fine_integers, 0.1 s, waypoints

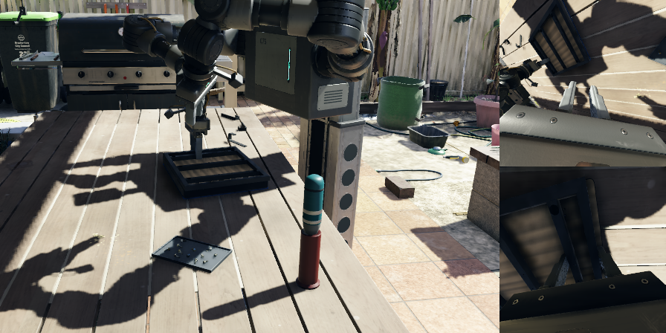R 337 -142 40, 0 0 -100, -20 -98 0, 53. L 516 222 268, -15 -50 -85, 77 48 -42, 26. Base. Camera 1001 1228 543, -51 -79 -34, -85 53 2
33718,-14228,4044,31246,-3090,33,5284,51633,22210,26817,13222,26247,-8156,2552,0,0,0

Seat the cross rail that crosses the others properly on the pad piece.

33660,-14119,4384,31253,-3245,-89,4283,51584,22207,26788,13147,26371,-8014,2552,0,-2,-3
